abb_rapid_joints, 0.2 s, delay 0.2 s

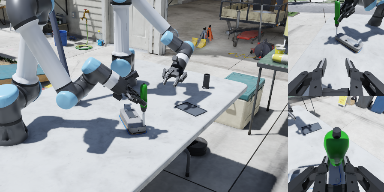R joints 20 15 135 199 71 -16, 497 -37 163, 57 55 -61, 70 -71 1, 31. L joints -29 -1 134 99 35 50, 472 270 151, 12 -87 -47, -99 -13 0, 50. Camera 1243 -1134 758, -51 76 -40, 83 56 2
T_ROB_R: MoveAbsJ [19.6,14.6,135.4,199.1,70.5,-16.3], vmax, fine, tool0;
T_ROB_R: g_MoveTo 31.2;
T_ROB_L: MoveAbsJ [-29.1,-0.5,133.7,99.2,34.9,50.4], vmax, fine, tool0;
T_ROB_L: g_MoveTo 50.0;

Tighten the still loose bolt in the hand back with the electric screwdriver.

T_ROB_R: MoveAbsJ [19.7,14.6,135.4,199.1,70.8,-16.5], vmax, fine, tool0;
T_ROB_R: g_MoveTo 21.7;
T_ROB_L: g_MoveTo 50.6;
